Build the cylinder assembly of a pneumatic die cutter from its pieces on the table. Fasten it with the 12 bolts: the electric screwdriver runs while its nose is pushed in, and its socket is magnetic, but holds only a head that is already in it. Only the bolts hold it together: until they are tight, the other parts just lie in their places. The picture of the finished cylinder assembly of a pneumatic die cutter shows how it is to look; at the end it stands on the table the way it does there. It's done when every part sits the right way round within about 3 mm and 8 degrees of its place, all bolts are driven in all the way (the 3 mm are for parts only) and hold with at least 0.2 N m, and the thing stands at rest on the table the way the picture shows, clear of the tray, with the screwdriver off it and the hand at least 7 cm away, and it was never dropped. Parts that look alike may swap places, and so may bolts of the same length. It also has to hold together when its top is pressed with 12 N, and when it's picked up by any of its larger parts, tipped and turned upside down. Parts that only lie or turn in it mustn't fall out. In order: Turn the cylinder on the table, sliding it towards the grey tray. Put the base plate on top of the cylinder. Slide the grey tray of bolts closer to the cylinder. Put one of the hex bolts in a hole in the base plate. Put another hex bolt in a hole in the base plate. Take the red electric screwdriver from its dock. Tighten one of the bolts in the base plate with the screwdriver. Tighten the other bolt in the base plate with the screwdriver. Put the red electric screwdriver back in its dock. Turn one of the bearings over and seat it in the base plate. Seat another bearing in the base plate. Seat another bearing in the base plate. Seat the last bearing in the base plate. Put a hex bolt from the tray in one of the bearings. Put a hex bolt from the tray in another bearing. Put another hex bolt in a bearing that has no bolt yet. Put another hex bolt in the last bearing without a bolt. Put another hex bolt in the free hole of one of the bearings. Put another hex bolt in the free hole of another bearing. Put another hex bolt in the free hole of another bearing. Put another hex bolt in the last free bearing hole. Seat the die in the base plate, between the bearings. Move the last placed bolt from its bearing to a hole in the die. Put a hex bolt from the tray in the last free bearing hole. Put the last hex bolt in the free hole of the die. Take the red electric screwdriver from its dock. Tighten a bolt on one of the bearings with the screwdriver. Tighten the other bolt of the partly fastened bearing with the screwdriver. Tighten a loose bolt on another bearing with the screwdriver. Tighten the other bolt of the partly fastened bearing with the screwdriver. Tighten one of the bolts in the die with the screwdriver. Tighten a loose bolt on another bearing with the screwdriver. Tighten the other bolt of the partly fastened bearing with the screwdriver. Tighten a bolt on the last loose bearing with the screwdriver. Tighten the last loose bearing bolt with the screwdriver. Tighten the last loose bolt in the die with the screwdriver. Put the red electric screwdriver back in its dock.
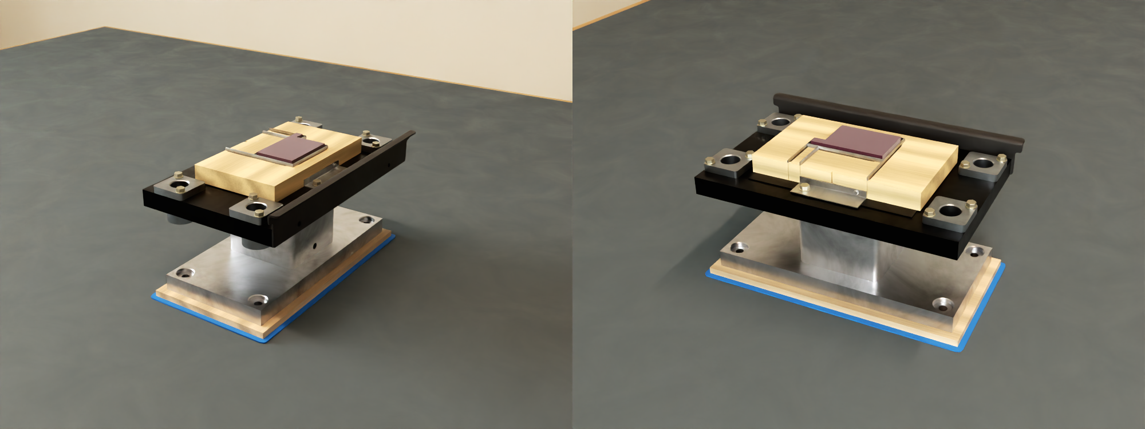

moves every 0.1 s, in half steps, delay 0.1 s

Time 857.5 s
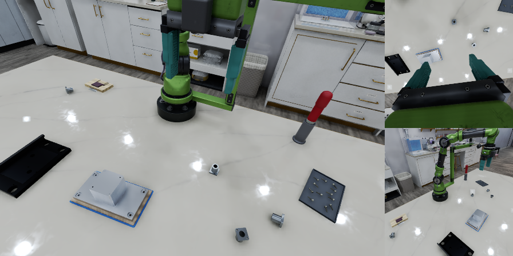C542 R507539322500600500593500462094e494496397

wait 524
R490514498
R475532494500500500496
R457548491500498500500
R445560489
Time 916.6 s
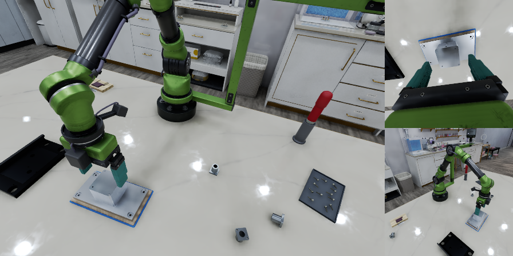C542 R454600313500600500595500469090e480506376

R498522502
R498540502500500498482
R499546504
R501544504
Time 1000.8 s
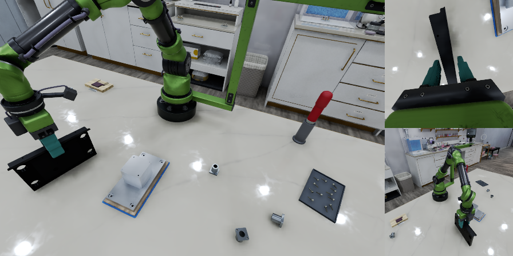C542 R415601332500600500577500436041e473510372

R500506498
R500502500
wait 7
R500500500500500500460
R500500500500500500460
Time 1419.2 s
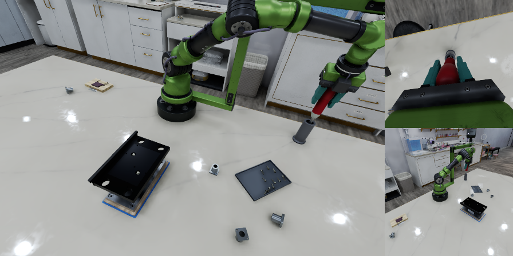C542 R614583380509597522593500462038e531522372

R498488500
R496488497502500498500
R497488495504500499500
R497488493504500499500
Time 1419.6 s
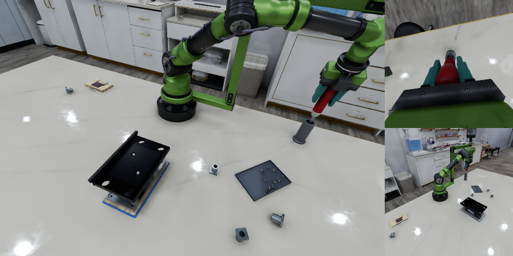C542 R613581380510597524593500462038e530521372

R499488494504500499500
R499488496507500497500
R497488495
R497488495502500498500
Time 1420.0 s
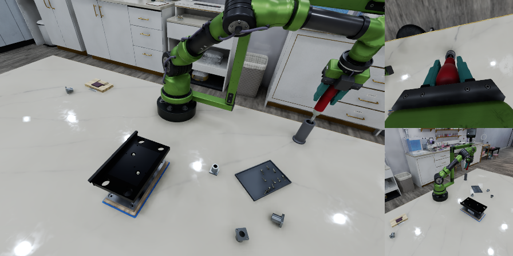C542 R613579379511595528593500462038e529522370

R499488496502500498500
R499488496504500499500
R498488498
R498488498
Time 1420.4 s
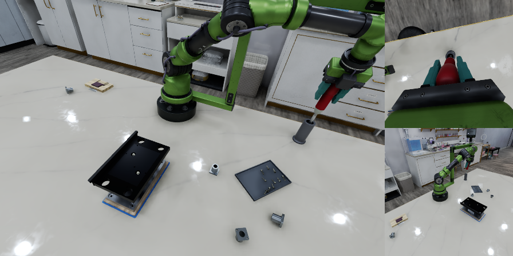C542 R612577378512595530593500462038e528521370

R498488498502500498500
R498488498
R499488496502500498500
R499488496504500499500
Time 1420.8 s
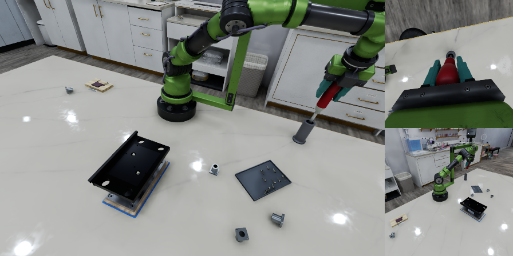C542 R612574377513594532593500462038e527521370

R499488496
R499490494504500499500
R499490494
R497490495504500499500
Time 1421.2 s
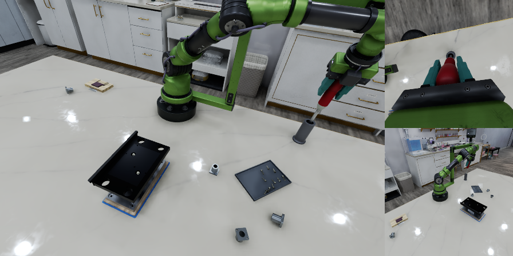C542 R612572376514593534593500462038e527521369

R496488497504500499500
R499488496504500499500
R499488496504500499500
R497488495504500499500
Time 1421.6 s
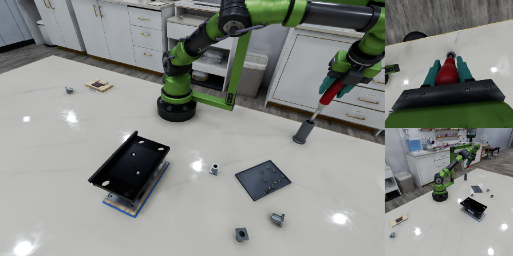C542 R611570375515592537593500462038e526521369

R497488495504500499500e493504491
R498488498504500499500
R498490498504500499500
R498490498502500498500
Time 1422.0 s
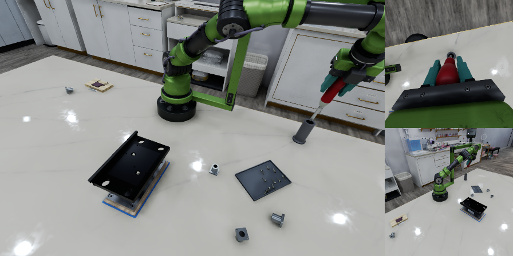C542 R611568375516590540593501462038e526522367

hold
hold
hold
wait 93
R496496489
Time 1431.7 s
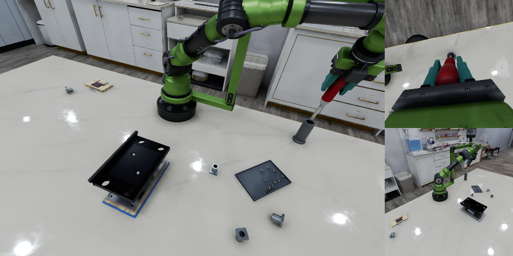C542 R610567374516590541593500462038e525522367

R487492467
R473480447500504500500
R461466432500510502500
R453454429500518502500
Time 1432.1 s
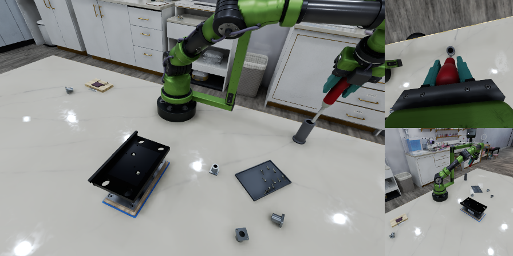C542 R606564366517590540592500460038e524522366

R448450434497524504500
R442450435497528506500
R438452433497530506500e458482499
R433460432497530504500
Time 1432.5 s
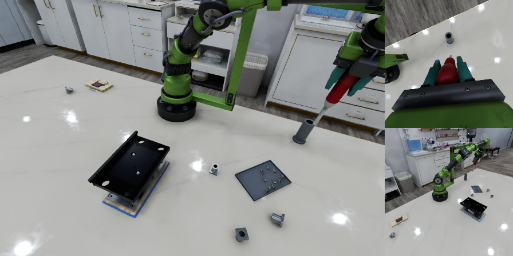C542 R595553351522591535583502444038e516517367

R428470435499530504500
R421478438499528506500
R419482439497528506500
R417486441497526504500
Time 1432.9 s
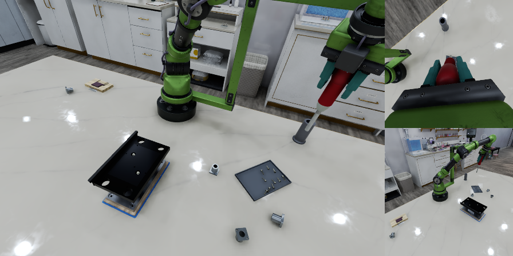C542 R578547337526592529568504427038e505513367

R414490445499526504500
R411492450499526504500
R406490454497524506500e451486514
R406492457497524506500
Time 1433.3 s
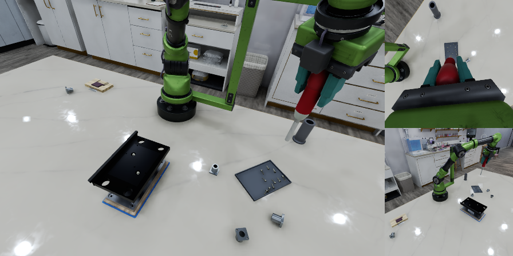C542 R559545325528593522552504415038e495509370

R407498464499524504500
R408502470499524504500
R405504472497522504500
R401506475497522504500
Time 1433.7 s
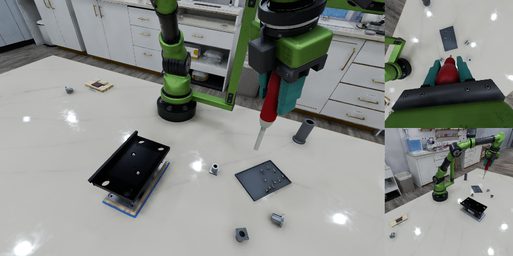C542 R539545318529594515535504407038e485506374

R396510478499524504500
R395510484499524504500
R398508493499524504500e470488535
R399510499499524506500
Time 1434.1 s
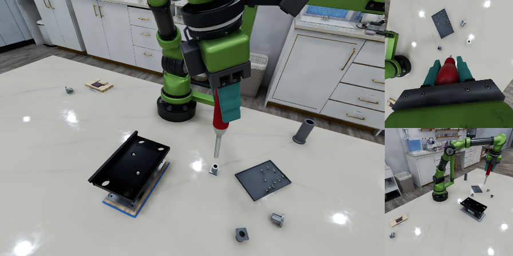C542 R516547314529595509518504402038e478503381

R402516504497524506500
R403524508497524504500
R405530512499524504500
R408536517499524504500
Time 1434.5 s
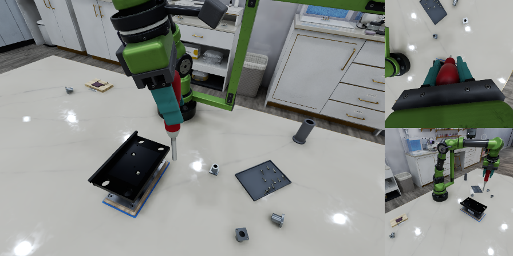C542 R495552315527596502500502400038e474500390

R411540521499526504500
R422546519499522504500e491494527
R439548514499516504500
R462540508500510502500
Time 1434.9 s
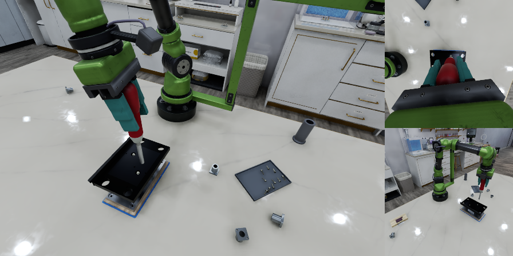C542 R478560318525597497484502401038e472498397

R482528501
R494518499500502502500
R500510498
hold
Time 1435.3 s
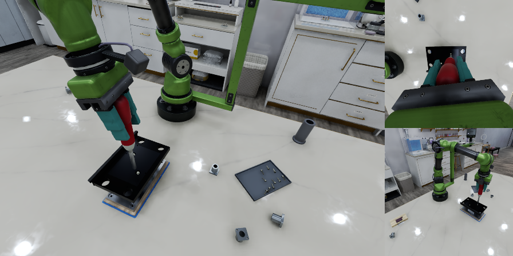C542 R473568319523597496479501402038e471499397

R500500500
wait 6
R500500500
hold
hold
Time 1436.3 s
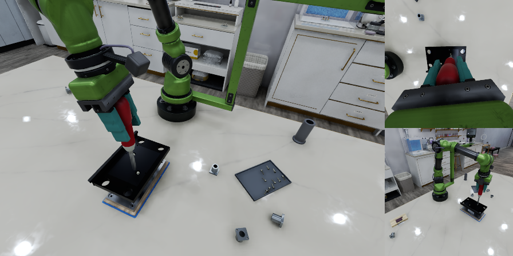C542 R473568319523597496479501402038e471499397

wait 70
R504504501
R508510499
R508510499
R504506499
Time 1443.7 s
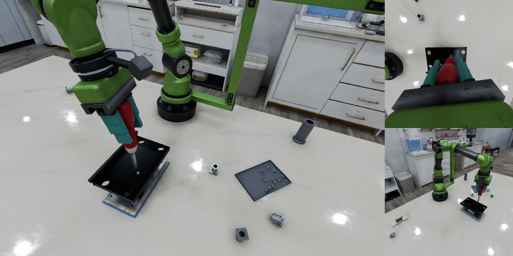C542 R474570319523597496479501402038e471499397

hold
hold
hold
R500498500
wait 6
R500502500
R500508500
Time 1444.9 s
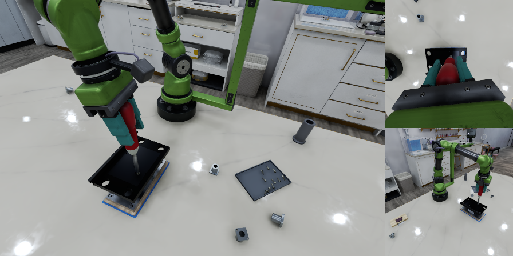C542 R474571319523597496479501402038e471499397

R500510500
R500510500
R500510502
hold
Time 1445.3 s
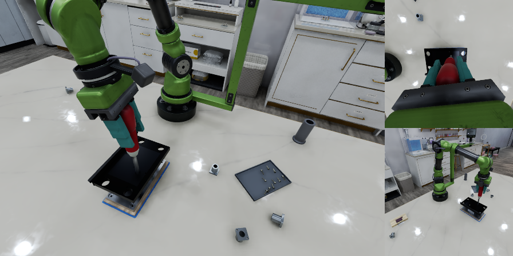C542 R474572319523597496479501402038e471499397

R500506500
R500508500
hold
R500508500
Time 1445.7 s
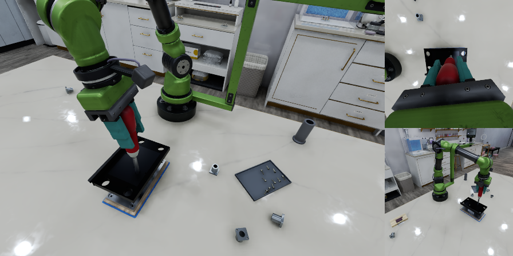C542 R474573319523597496479501402038e470499396

R500508500
hold
R500508500
R500510500
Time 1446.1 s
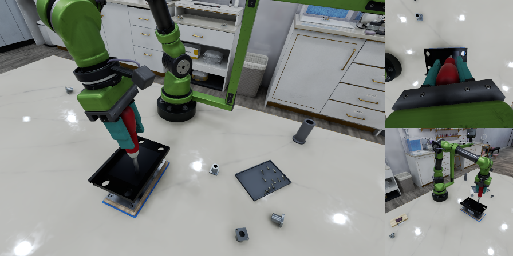C542 R474573319523597496479501402038e470499396

hold
hold
hold
hold
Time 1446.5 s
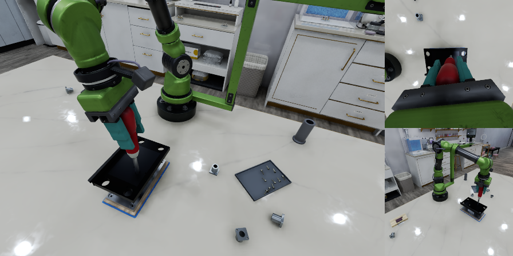C542 R474573319523597496479501402038e470499396

R500508502
hold
hold
R500508500
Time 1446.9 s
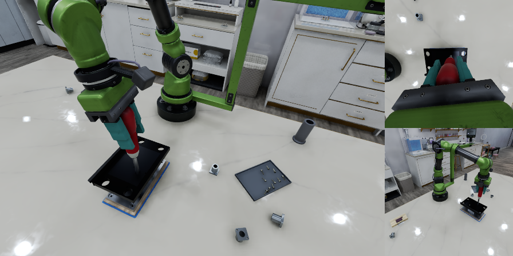C542 R474573319523597496479501402038e470499396

hold
Re540494491
hold
hold
